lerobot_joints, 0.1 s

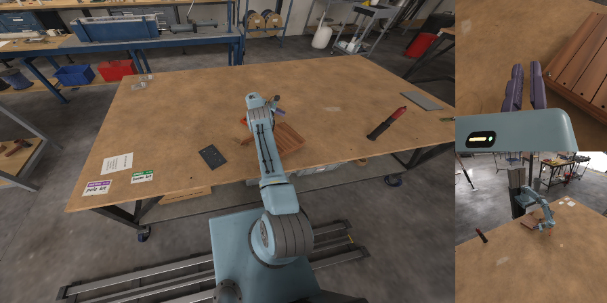R joints 6 77 -16 42 -92 115 -98, 661 -294 95, -48 -84 -25, -87 50 0, 11. Torso joints 457. Base. Camera 13 170 677, 60 -12 -79, -20 -98 0
{"j1.pos": 5.8, "j2.pos": 77.3, "j3.pos": -15.7, "j4.pos": 41.8, "j5.pos": -92.2, "j6.pos": 115.0, "j7.pos": -98.5, "grip.pos": 15, "t1.pos": 456.9, "forward.pos": 0.0, "left.pos": 0.0, "turn_left.pos": 0.0}

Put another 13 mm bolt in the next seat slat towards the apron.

{"j1.pos": 5.6, "j2.pos": 75.6, "j3.pos": -14.3, "j4.pos": 45.4, "j5.pos": -92.0, "j6.pos": 112.6, "j7.pos": -95.2, "grip.pos": 15, "t1.pos": 457.0, "forward.pos": 0.0, "left.pos": 0.0, "turn_left.pos": 0.0}
